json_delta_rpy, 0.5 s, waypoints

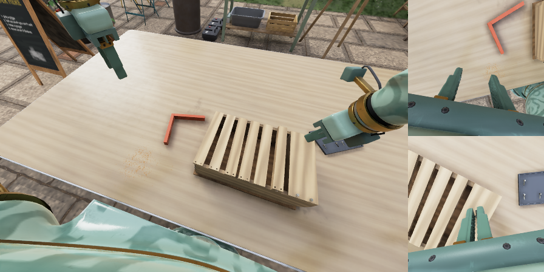R 481 -182 137, 24 15 -96, 61 -79 3, 6. L 452 330 246, -1 0 -100, -50 -86 1, 49. Base. Head 18 57. Camera 198 22 457, 52 17 -84, 31 -95 0

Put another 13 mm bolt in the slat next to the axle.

{"right": {"position": {"x": -98.0, "y": 106.8, "z": 5.1}, "rotation": {"roll": -19.1, "pitch": 23.2, "yaw": -3.5}, "grip": 0.05}, "left": {"position": {"x": -0.1, "y": -0.1, "z": -0.2}, "rotation": {"roll": -0.1, "pitch": 0.0, "yaw": 0.0}}, "base": {"forward": -0.1, "left": 0.3, "turn_left": 0.0}}
